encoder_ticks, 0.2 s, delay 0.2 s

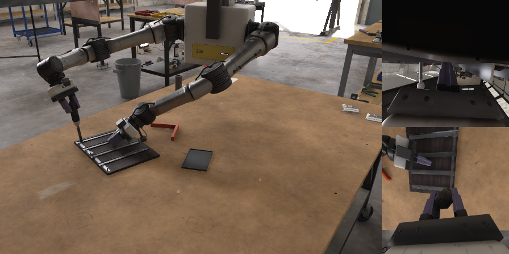R joints 69 49 -63 59 101 -87 -63, 627 -405 173, 3 48 -87, 94 -31 -14, 27. L joints 73 -16 -118 53 25 -25 -100, 582 -263 32, 57 -58 -59, 72 70 1, 0. Torso joints 308. Base. Camera 1660 472 705, -85 -31 -43, -35 94 2
2827,2604,1333,2723,3202,1060,1328,27,2875,1866,703,2656,2330,1766,911,0,308,0,0,2048

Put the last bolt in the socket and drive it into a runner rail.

2830,2604,1330,2724,3198,1054,1333,0,2861,1861,690,2643,2340,1770,906,0,307,0,0,2048
